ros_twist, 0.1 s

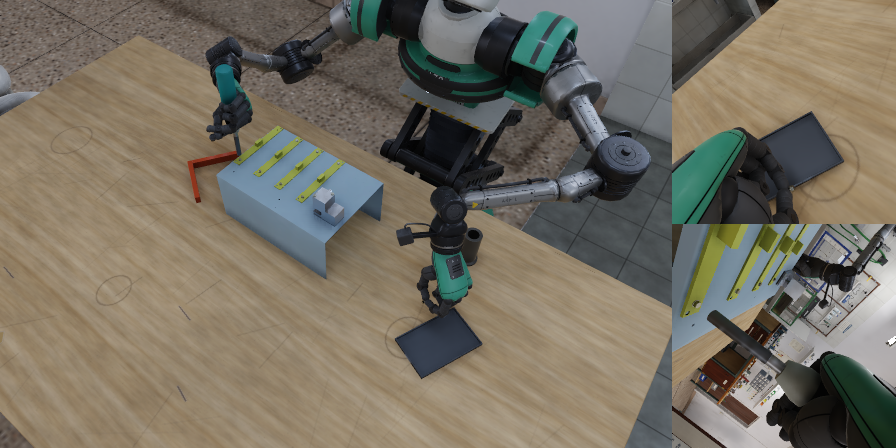R 635 -241 261, 98 16 -8, -17 98 -11, 0, tips 15 53 119, 22 42 123, 5 35 117, -9 39 72, -22 37 69. L 603 263 63, 11 -29 -95, -41 -89 22, 0, tips 18 -38 106, 19 -51 108, 7 -44 67, -10 -41 60, -21 -41 54. Base. Camera 1151 454 1013, -50 -38 -78, -60 80 -1

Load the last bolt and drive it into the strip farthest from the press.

right_twist: {linear: {x: 0.000, y: 0.000, z: 0.000}, angular: {x: 0.00, y: 0.00, z: 0.00}}
right_gripper: {position: 0.000}
right_thumb: {thumb_x: 0.000, thumb_y: 0.000, thumb_z: 0.000}
right_index: {index_x: 0.000, index_y: 0.000, index_z: 0.000}
right_middle: {middle_x: 0.000, middle_y: 0.000, middle_z: 0.000}
right_ring: {ring_x: 0.000, ring_y: 0.000, ring_z: 0.000}
right_little: {little_x: 0.000, little_y: 0.000, little_z: 0.000}
left_twist: {linear: {x: 0.046, y: -0.183, z: 0.111}, angular: {x: -0.53, y: 0.08, z: -0.38}}
left_gripper: {position: 0.000}
left_thumb: {thumb_x: 0.000, thumb_y: 0.000, thumb_z: 0.000}
left_index: {index_x: 0.000, index_y: 0.000, index_z: 0.000}
left_middle: {middle_x: 0.000, middle_y: 0.000, middle_z: 0.000}
left_ring: {ring_x: 0.000, ring_y: 0.000, ring_z: 0.000}
left_little: {little_x: 0.000, little_y: 0.000, little_z: 0.000}
cmd_vel: {linear: {x: 0.000, y: 0.000}, angular: {z: 0.00}}
